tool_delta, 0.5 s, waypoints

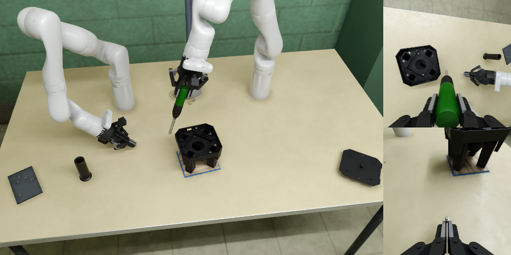R -259 1064 910, 71 70 8, 11 0 -99, 2. L -32 757 879, -27 96 -3, -96 -27 -11, 31. Camera 1121, 0 73 68, 100 1 0

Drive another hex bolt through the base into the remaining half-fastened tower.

R500500500500500500498 L449538583474500500490
